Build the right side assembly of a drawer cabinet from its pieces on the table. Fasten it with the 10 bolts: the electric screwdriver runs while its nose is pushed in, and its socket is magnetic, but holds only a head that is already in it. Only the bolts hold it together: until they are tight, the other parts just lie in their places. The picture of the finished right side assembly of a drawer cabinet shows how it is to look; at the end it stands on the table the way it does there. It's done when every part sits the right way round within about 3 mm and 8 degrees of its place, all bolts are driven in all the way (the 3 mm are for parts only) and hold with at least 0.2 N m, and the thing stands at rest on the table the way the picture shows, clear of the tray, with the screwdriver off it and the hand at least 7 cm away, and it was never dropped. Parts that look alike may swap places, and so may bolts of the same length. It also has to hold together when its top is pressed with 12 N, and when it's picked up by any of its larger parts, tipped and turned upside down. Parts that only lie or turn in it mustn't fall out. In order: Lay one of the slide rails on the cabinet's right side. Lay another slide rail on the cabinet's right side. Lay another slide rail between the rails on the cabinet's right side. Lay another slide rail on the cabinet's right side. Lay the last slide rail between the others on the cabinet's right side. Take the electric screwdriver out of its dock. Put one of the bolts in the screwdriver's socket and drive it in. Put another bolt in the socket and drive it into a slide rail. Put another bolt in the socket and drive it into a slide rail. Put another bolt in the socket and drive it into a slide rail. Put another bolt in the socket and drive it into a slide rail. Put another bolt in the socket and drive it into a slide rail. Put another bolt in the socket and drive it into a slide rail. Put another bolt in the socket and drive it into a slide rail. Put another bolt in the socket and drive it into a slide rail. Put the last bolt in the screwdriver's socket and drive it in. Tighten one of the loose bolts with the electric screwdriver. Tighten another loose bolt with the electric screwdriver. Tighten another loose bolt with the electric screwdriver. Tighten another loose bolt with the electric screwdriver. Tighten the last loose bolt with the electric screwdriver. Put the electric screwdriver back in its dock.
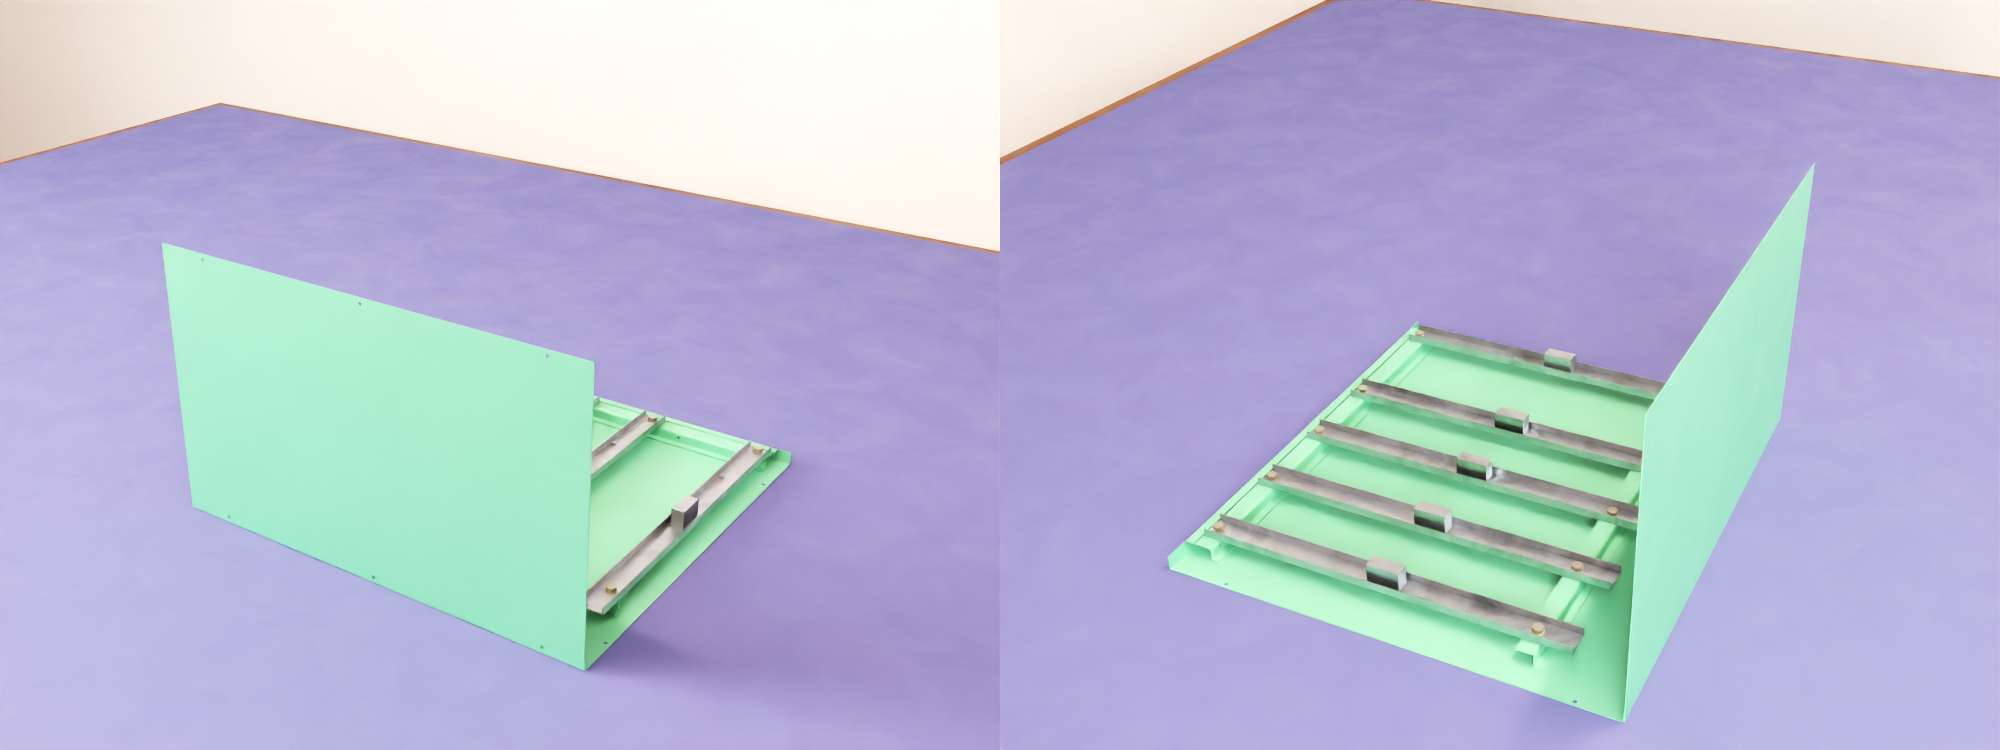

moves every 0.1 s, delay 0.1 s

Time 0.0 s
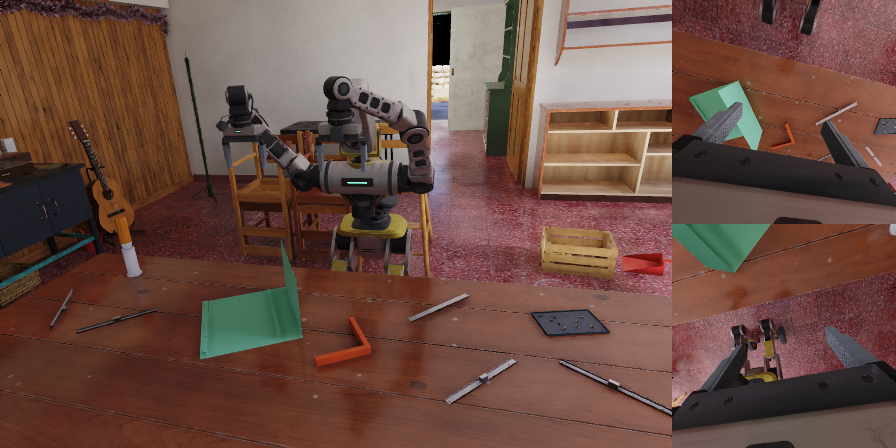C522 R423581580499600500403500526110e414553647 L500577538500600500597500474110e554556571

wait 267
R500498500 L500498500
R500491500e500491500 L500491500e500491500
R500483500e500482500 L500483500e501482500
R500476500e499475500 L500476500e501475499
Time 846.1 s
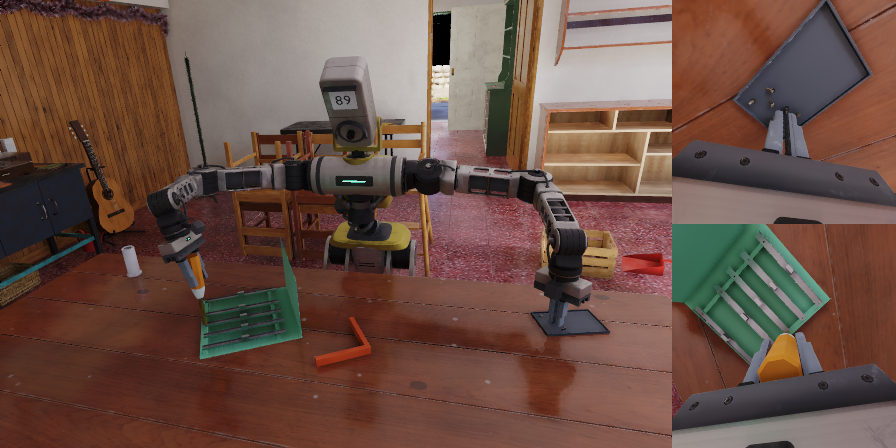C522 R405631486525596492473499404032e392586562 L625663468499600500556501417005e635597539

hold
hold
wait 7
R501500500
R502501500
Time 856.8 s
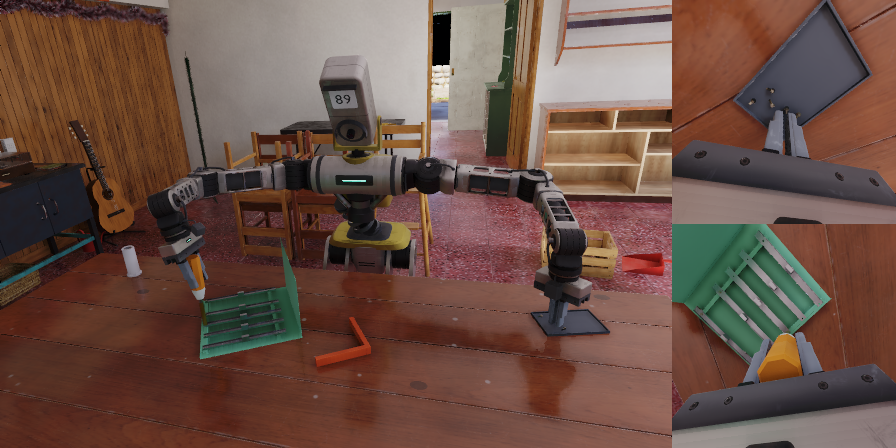C522 R405632485525597493473500404032e392587561 L625663468499600500556501417005e635597539

L500505499
L500505500
L500504500
L500503499
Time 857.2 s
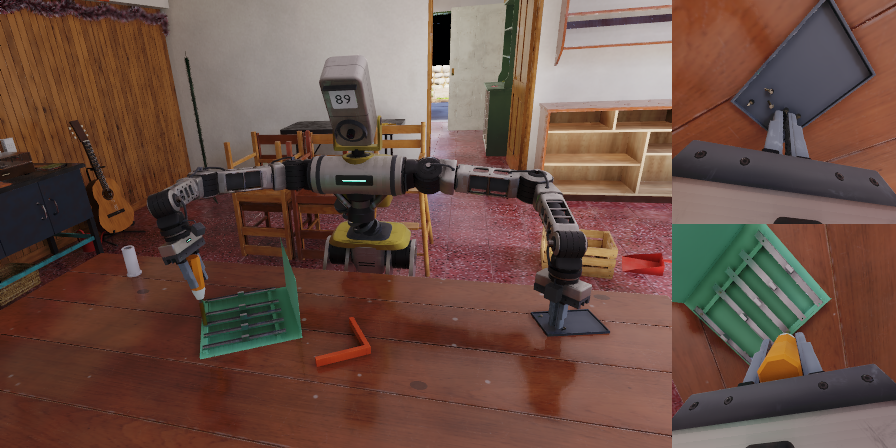C522 R405632485525597493473500404032e392587561 L625665468499600500556501417005e635597538

L500504499
L500504499
L500505499
R500499500500500500500 L500500500
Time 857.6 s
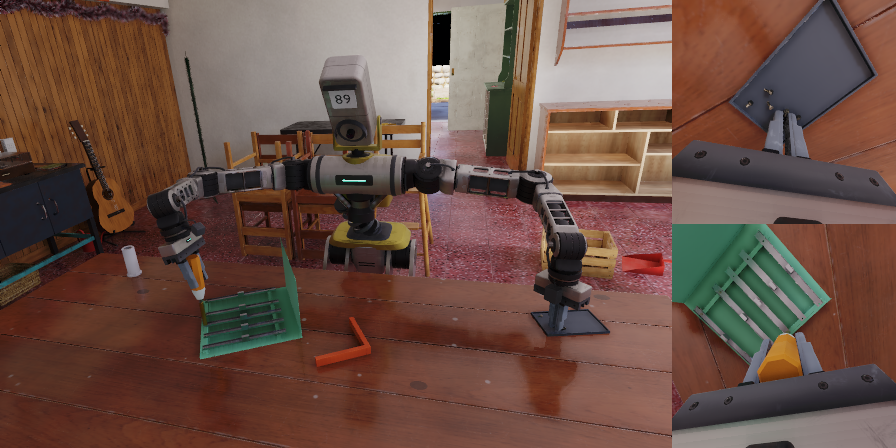C522 R405632485525597493473500404032e392587561 L625665468499600500556500417005e635598538

hold
hold
hold
hold
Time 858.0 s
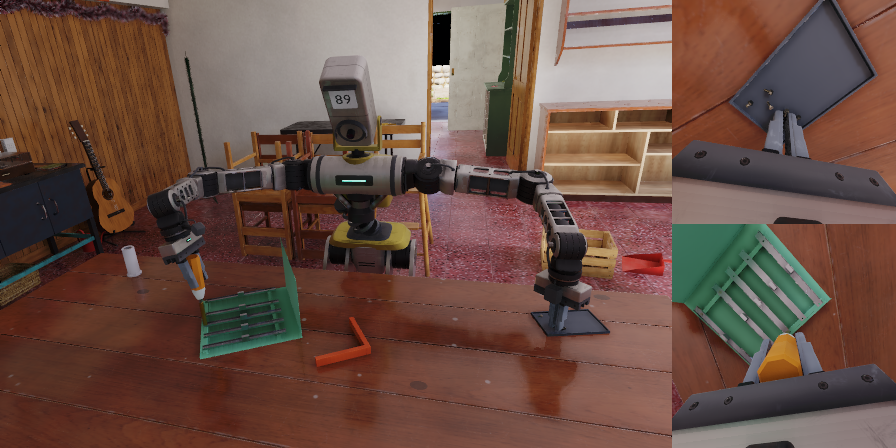C522 R405632485525597493473500404032e392587561 L625665468499600500556501417005e635598538

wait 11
R501500500500500501500 L500500500500500500495
R504501501499500504500
R509502502498500508500
R513504503496500513500
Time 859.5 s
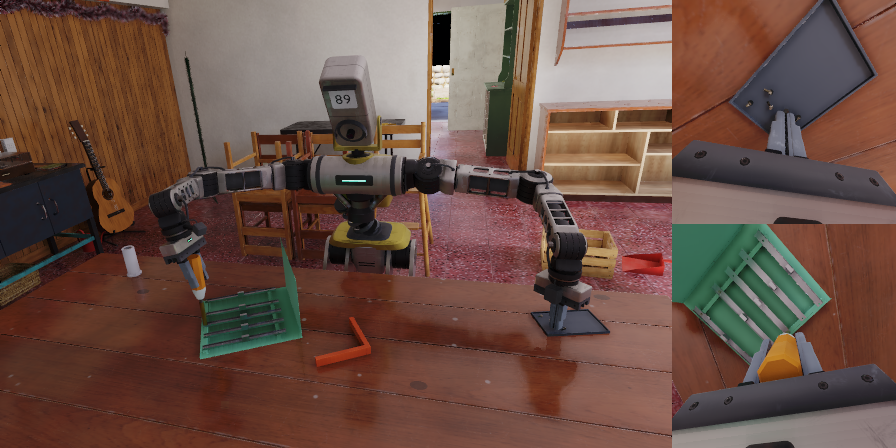C522 R407632485521598492473498404032e391587562 L625665468499600500556501417002e635598538

R516505505495500515500
R516505505495500516500
R517506504495500516500
R517507504496500516500
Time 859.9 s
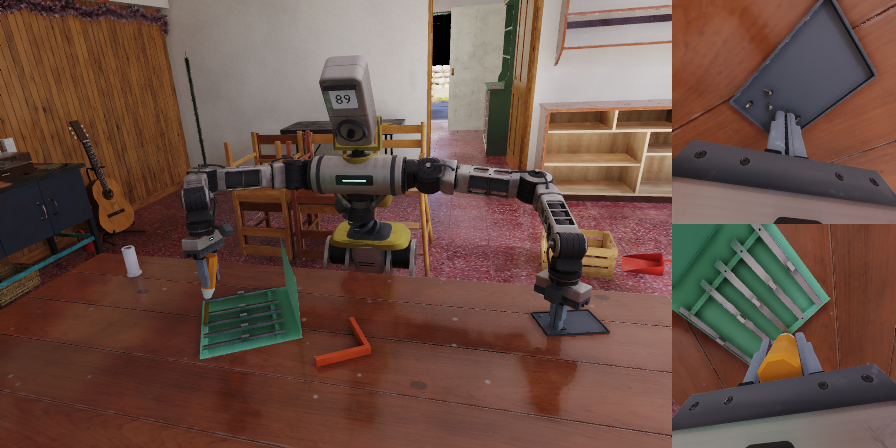C522 R413633487501599486474487404032e391585563 L625665468499600500556501417002e635598538

R515506503496500514500
R511503503497500509500
R507499502497499505500
R505495501
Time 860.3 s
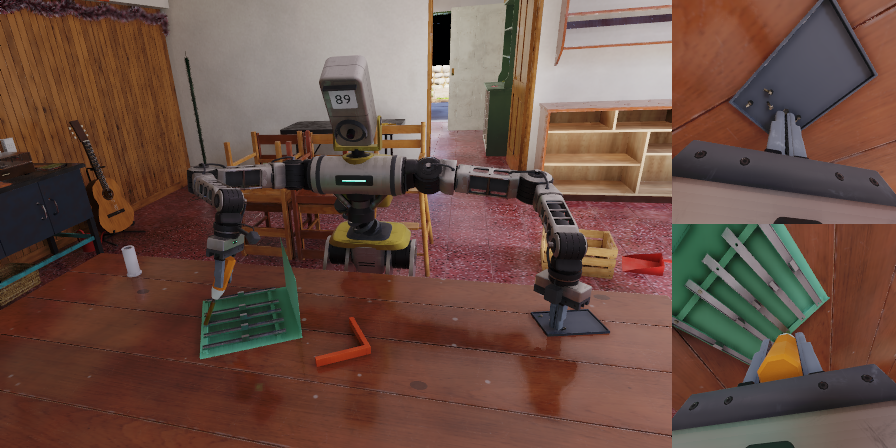C522 R420636489480596480478476405032e392584561 L625665468499600500556501417002e635598538

R506493501500500499500
R510492501502500496500
R510494501502500496500
hold
